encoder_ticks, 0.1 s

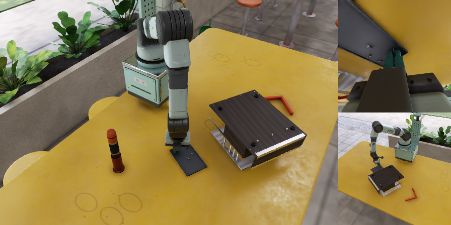R joints 40 57 -1 113 14 24 6, 288 -258 18, -12 21 -97, -87 -50 0, 6. Camera 673 -879 911, -42 60 -68, 82 57 0
2502,2697,2034,3336,2204,2320,2117,6

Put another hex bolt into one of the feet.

2502,2693,2034,3340,2204,2320,2118,0
